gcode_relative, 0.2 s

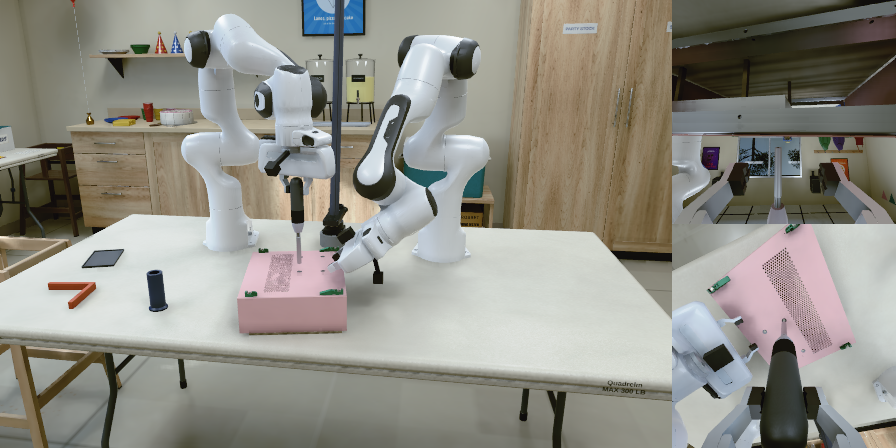R 495 -3 313, 0 0 -100, -34 -94 0, 33. L 501 92 132, 2 -82 -58, 100 2 0, 60. Camera 1748 316 617, -94 -17 -29, -17 99 -1

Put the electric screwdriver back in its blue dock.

T1 G91 G1 X0.0 Y0.1 Z6.6 A0.0 B0.0 C0.0 S0.0
